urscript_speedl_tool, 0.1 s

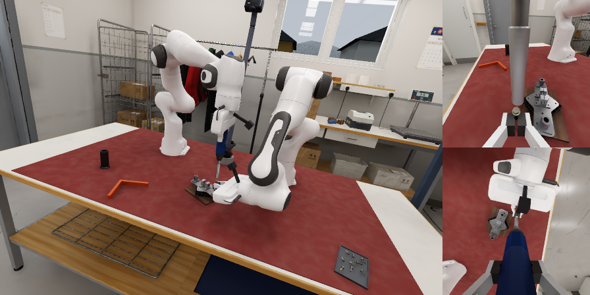R 38 246 780, 0 100 0, -31 0 -95, 34. L 47 450 773, -85 18 50, 51 0 86, 3. Camera 576, 5 35 94, 99 -13 0

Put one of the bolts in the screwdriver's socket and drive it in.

speedl(in_tool([0.000, 0.000, 0.000, 0.00, 0.00, 0.00]), a=5) # right
rq_move(178) # right
speedl(in_tool([-0.001, -0.006, 0.003, 0.00, 0.00, 0.00]), a=5) # left
rq_move(254) # left
